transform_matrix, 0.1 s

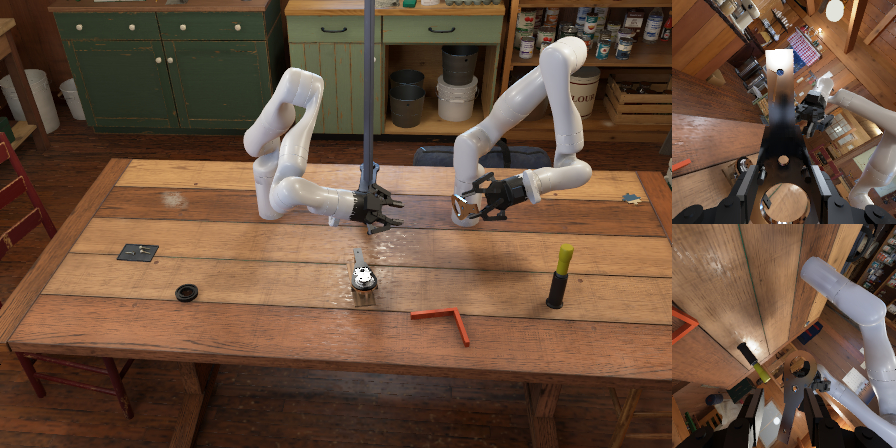R 460 104 1067, -39 82 -42, -76 -3 65, 37. L 397 306 1057, 42 -90 -10, -50 -32 80, 47. Camera 1814 136 2060, -79 -11 -60, -11 99 -4
right matrix: -0.518 -0.763 -0.387 0.460 -0.572 -0.027 0.820 0.104 -0.636 0.646 -0.422 1.067; gripper: 0.037
left matrix: 0.757 -0.501 0.420 0.397 0.285 -0.324 -0.902 0.306 0.588 0.802 -0.102 1.057; gripper: 0.047

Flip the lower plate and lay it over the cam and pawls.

right matrix: -0.517 -0.765 -0.384 0.459 -0.571 -0.027 0.821 0.105 -0.638 0.644 -0.423 1.067
left matrix: 0.704 -0.568 0.427 0.399 0.353 -0.242 -0.904 0.263 0.617 0.787 0.030 1.046; gripper: 0.035
